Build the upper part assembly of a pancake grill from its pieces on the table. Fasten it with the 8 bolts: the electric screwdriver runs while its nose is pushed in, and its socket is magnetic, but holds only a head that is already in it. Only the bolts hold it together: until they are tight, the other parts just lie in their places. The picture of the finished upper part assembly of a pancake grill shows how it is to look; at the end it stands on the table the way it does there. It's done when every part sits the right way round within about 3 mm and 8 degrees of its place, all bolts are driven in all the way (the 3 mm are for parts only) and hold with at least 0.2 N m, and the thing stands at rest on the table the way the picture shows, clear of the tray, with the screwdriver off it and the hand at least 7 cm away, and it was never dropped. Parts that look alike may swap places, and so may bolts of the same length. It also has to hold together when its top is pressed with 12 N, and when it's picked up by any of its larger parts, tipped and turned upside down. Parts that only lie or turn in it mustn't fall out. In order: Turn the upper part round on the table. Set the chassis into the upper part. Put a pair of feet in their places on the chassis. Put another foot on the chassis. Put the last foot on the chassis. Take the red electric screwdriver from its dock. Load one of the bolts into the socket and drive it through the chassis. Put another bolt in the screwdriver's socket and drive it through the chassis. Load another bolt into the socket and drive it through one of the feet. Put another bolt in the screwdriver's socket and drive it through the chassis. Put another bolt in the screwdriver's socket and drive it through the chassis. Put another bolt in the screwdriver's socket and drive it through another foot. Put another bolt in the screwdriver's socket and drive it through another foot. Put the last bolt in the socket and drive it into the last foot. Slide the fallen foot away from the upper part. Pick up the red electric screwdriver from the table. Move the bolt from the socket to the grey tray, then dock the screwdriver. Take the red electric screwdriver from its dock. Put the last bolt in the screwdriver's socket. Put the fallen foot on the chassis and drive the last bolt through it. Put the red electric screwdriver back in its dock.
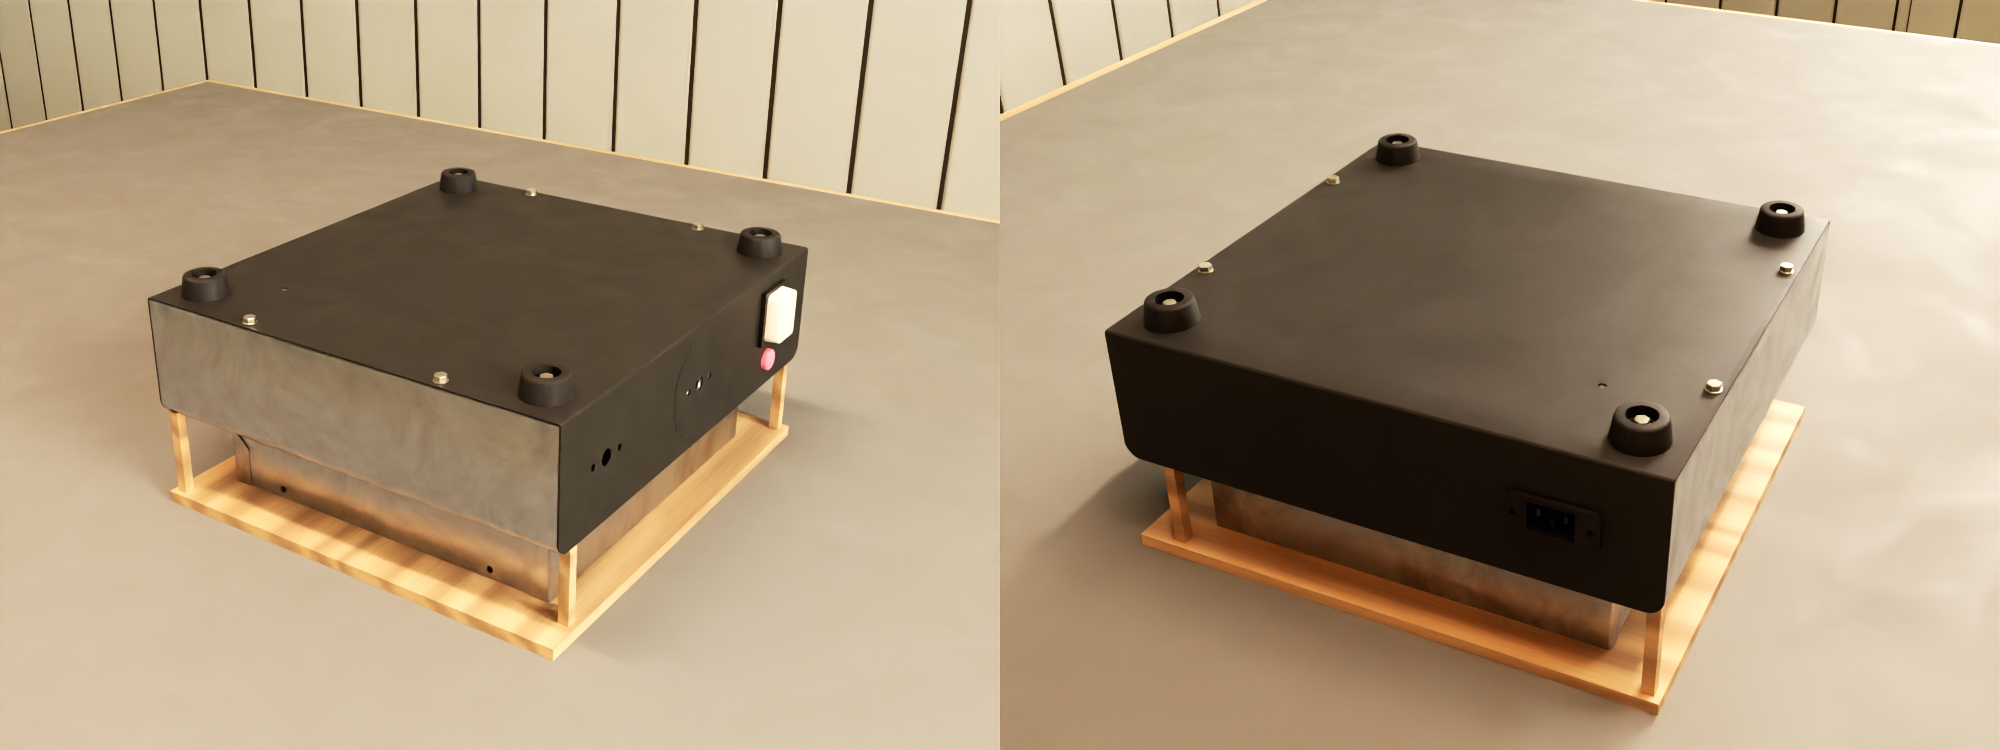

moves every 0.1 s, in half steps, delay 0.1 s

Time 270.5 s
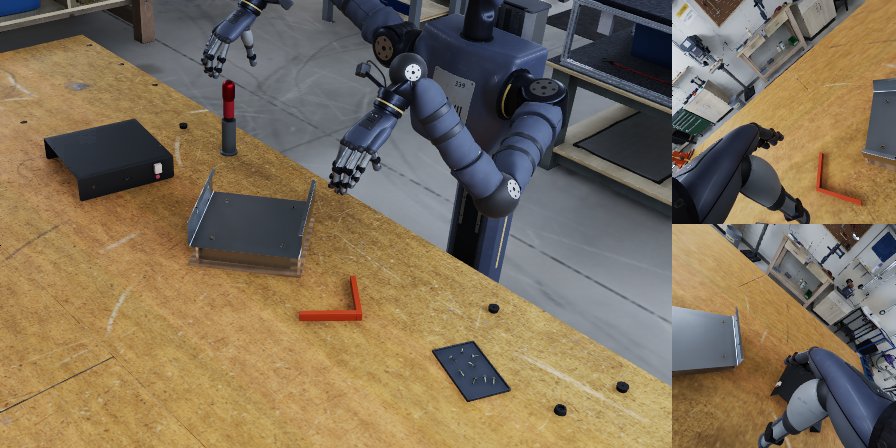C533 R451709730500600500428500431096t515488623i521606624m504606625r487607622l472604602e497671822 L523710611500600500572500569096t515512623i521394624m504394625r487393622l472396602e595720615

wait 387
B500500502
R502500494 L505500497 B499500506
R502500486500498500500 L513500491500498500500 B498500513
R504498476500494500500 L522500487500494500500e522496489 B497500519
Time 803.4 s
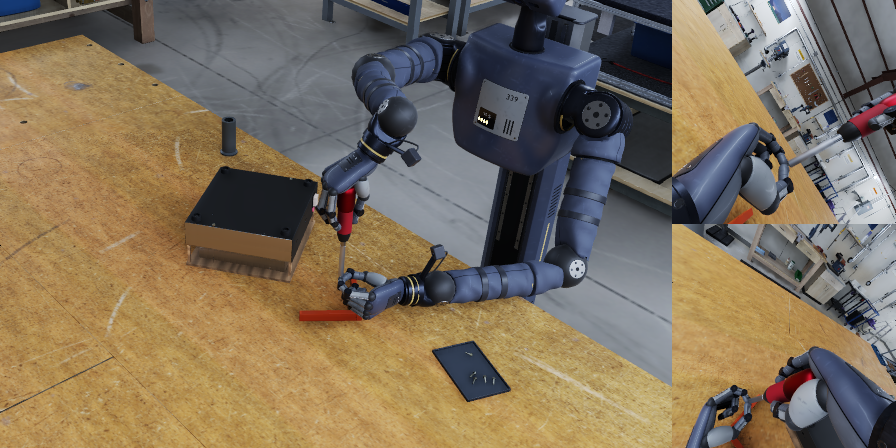C533 R518721587504600503408505462021t515526624i524563625m505562625r490543556l478542551e531685675 L517756586405483527528500596000t517461606i520449608m506455563r490457556l478458551e642768626

Lt500503500i500497500
Lt500504500i500496500
Lt500505500i499492500m500501502r500501501l500501501
Lt500502500i498492500m500501505r500503503l500500503
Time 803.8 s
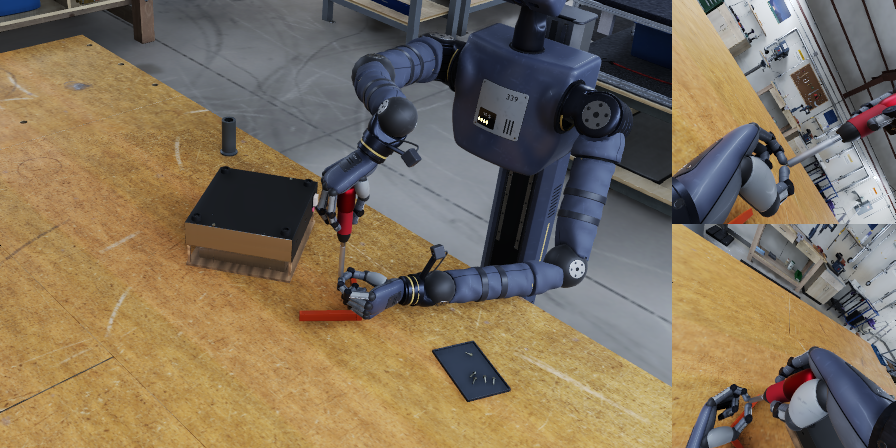C533 R518721587504600503408504462021t515526624i524563625m505562625r490543556l478542551e531685675 L517756586405483527528500596000t517464606i519445608m506455563r490457556l478458551e642768626

Li499496500m500502507r500502506l500501504
Lm500501507l501503504
Lm500500506r500500503l501502505
R502492501 L502500501r500500502
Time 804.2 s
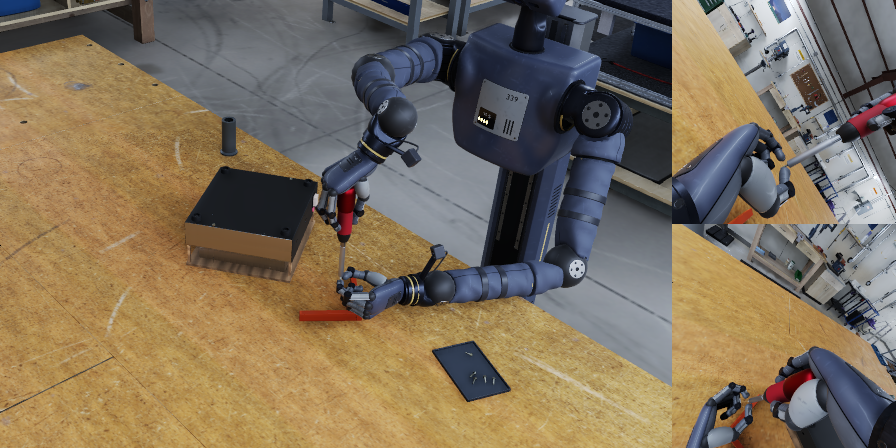C533 R518721587504600503408504462021t515526624i524563625m505562625r490543556l478542551e531685675 L517756586405483527528500596002t517465606i518440608m506457571r490460562l479460556e642768626

R499484502 L504502499r500500502
R497478503 L511502499m500500502r500500502l500500502
R489474509 L518500495r500500502
R476474518e481482516 L527502493499500498500r500500502
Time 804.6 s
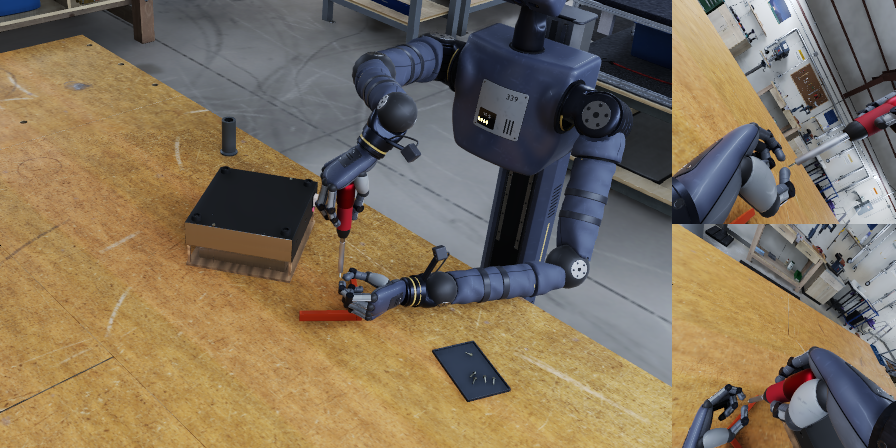C533 R517719587504600503408504462021t515526624i524563625m505562625r490543556l478542551e532684675 L518756586405483527528499596002t517465606i518440608m506457574r490460564l479461559e643768626

R459480528 L538506490497502495500
R444488538 L544508489494502490500
R432498550 L547510488490504483500
R424504558 L547510488486506475500
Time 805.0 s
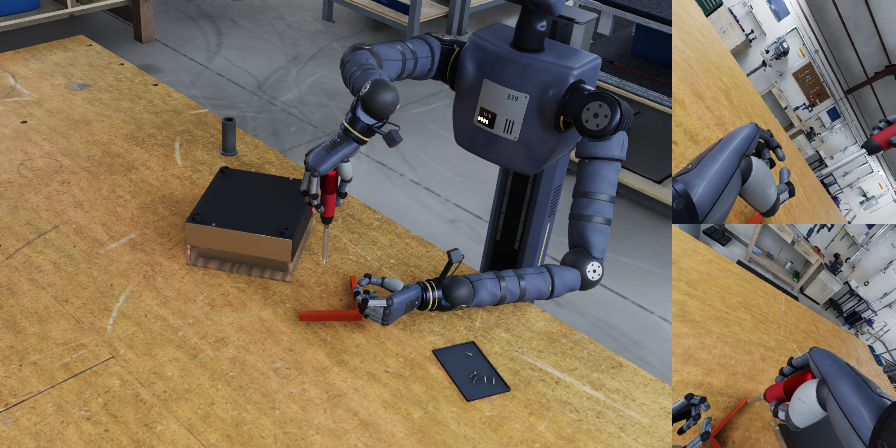C533 R508715593503600503408504462021t515526624i524563625m505562625r490543556l478542551e525682680 L527758584405489528529500596002t517465606i518440608m506457574r490460566l479461560e651768624

R420506559e440504558 L547510488483506472500
R420506557 L545512487483506470500
R421502555 L547512488484506469500
R421502555 L548512490484508469500
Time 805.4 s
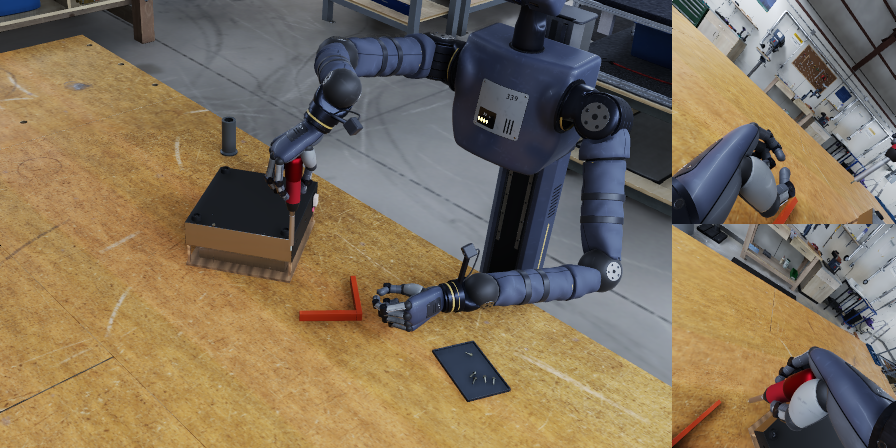C533 R490717606504600503408504462021t515526624i524563625m505562625r490543556l478542551e512683692 L537761581406513533533505594002t517465606i518440608m506457574r490460566l479461560e660768622

R421500555e465502551 L548512490482508468500
R421500555 L546514490482508468500e544466467
R420498557499502502500 L544512489483506470500
R420502557 L542512489483506470500
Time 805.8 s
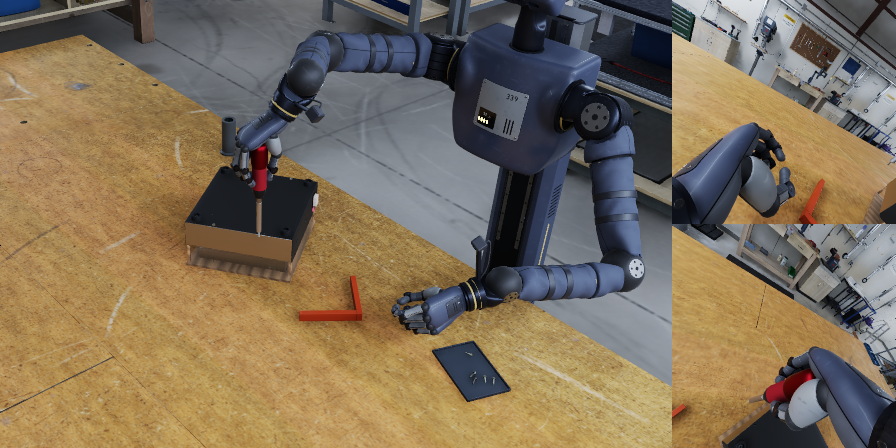C533 R473718617504600503408505462021t515526624i524563625m505562625r490543556l478542551e504685703 L547766579414539534540508591002t517465606i518440608m506457574r490460566l479461560e670763617

R420504557 L542512491482508468500
R420504557m501494498 L542512489482508468500
R423504555t502522493 L542514489484508469500
R427506553 L542514489484506469500
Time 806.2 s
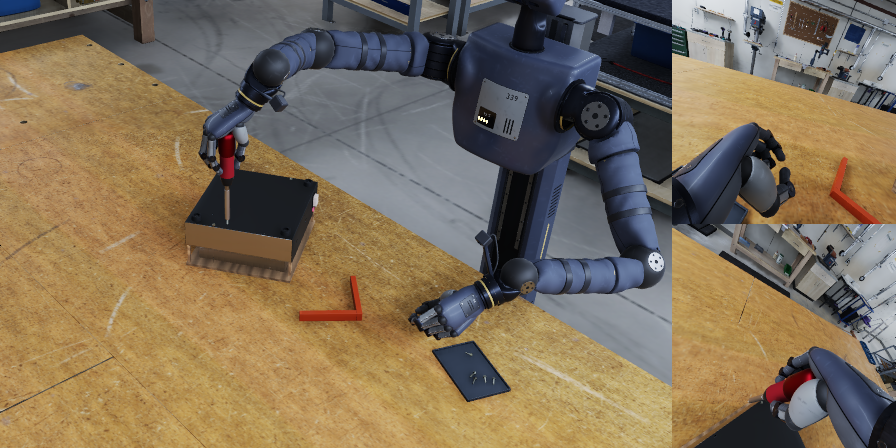C533 R455719629503600503407504462022t515526624i524563625m506563625r490543556l478542551e499687713 L557769576428561531547510588002t517465606i518440608m506457574r490460566l479461560e677756612

R431508547e491502526 L544514489482506468500
R439506541501500502500 L544514491482508468500
R454502533 L544514491484508469500
R469500521t503522493 L544516491484506469500
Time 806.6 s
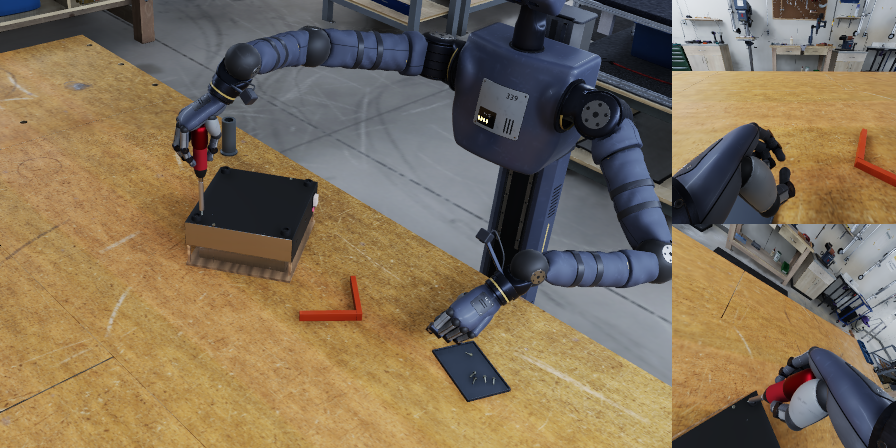C533 R441721639503600504407504462022t515526624i524563625m507563625r490543556l478542551e497688718 L567773574446580525553509584002t517465606i518440608m506457574r490460566l479461560e682749608

R485498510 L544516491482506468500
L541514493482508468500
L541514493484508469500
L541516493484506469500
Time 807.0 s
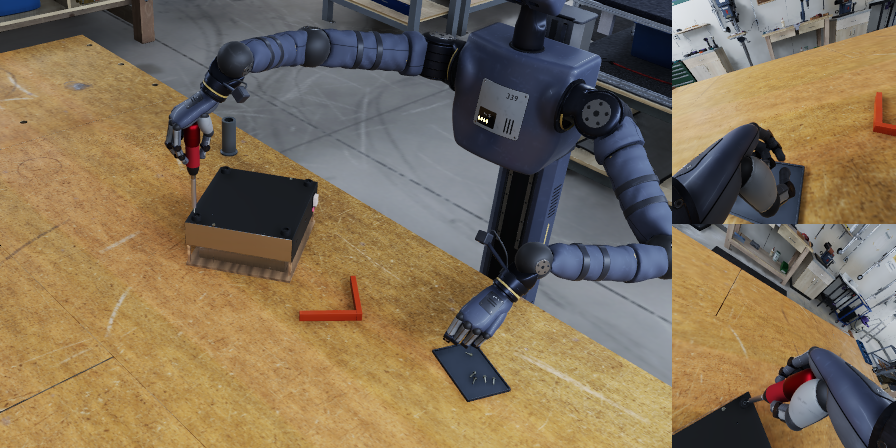C533 R438721641502600504407504462022t515526624i524563625m507563625r490543556l478542551e496689719 L577777572467593516559506580002t517465606i518440608m506457574r490460566l479461560e685744605

L542516491484506469500
L539516492483506470500
L535514493485506473500
R502496501 L528512495487506478500
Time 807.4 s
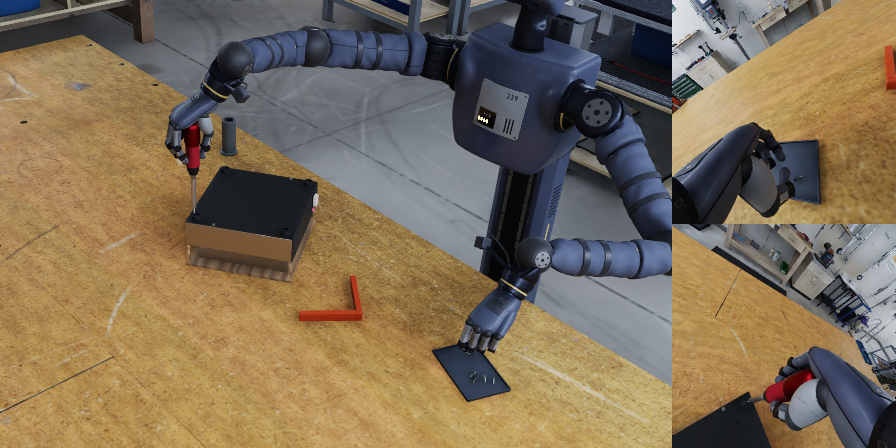C533 R438721641502600504407504462022t515526624i524563625m507563625r490543556l478542551e496689719 L586781570490599506564502577002t517465606i518440608m506457574r490460566l479461560e686740603

L518508495492504483500
L511504497496502491500
hold
hold
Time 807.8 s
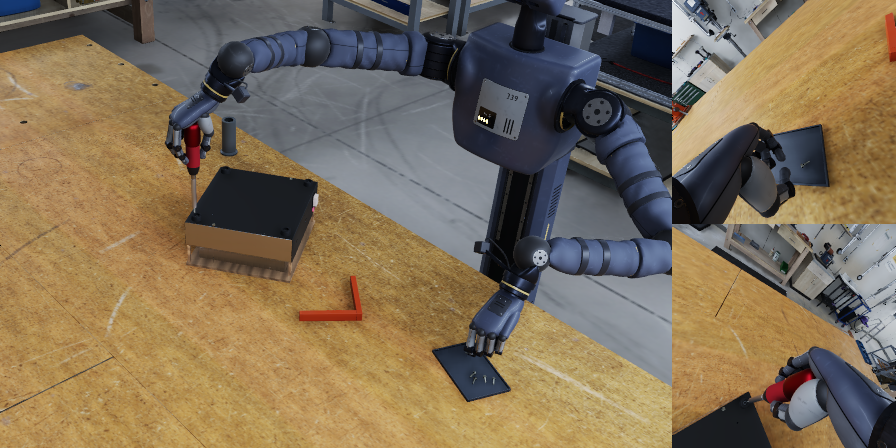C533 R438721641502600504407504462022t515526624i524563625m507563625r490543556l478542551e496688719 L590783568500600501566500575002t517465606i518440608m506457574r490460566l479461560e686739602

hold
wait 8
Rm499493497
hold
Rt504522493
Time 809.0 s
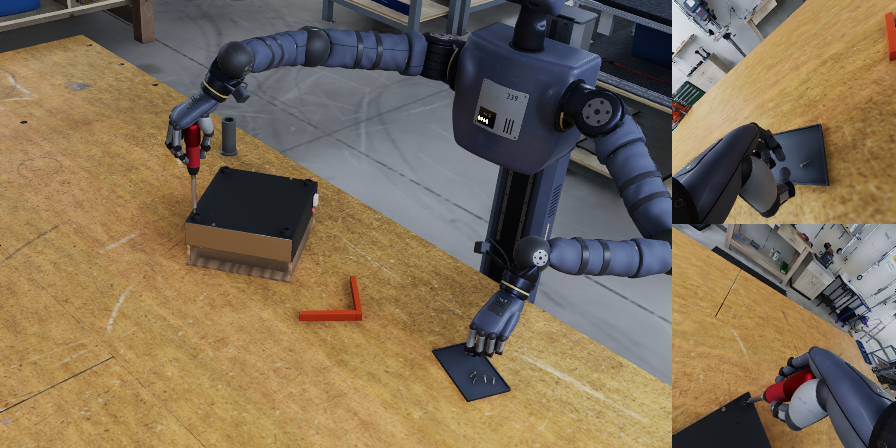C533 R438721641502600504407504462022t515526624i524563625m506563625r490543556l478542551e496688719 L590783569500600501566499575002t517465606i518440608m506457574r490460566l479461560e686739602

hold
hold
Rt503522493
hold
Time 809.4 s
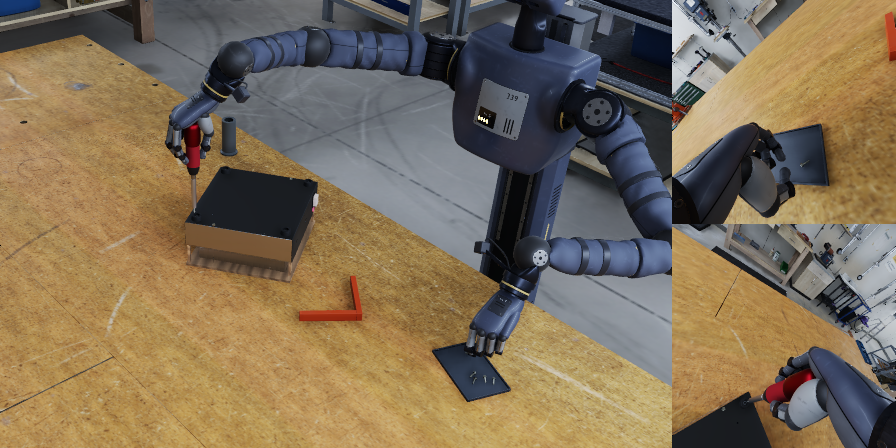C533 R438721641502600504407504462021t515526624i524563625m506562625r490543556l478542551e496688719 L590783569500600501566499575002t517465606i518440608m506457574r490460566l479461560e686739602

hold
hold
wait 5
Rt502522493
hold
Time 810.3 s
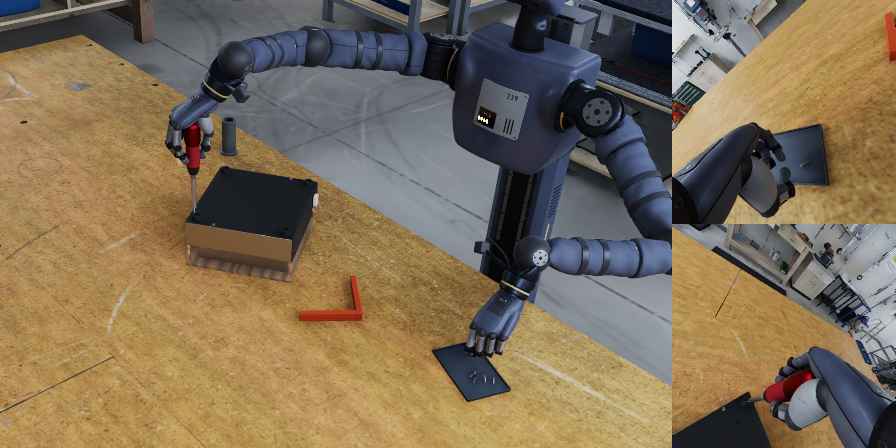C533 R438721641502600504407504462021t515526624i524563625m506562625r490543556l478542551e496688719 L590783569500600501566499575002t517465606i518440608m506457574r490460566l479461560e686739602

hold
hold
hold
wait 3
R502500501
